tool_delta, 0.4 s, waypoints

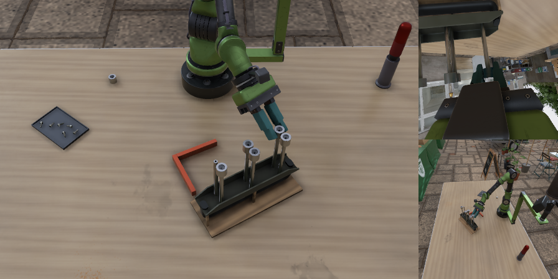R 141 765 646, 48 64 -60, 78 0 63, 23. Camera 956, -1 78 63, 100 2 0

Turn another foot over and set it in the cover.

R501500501500500500517
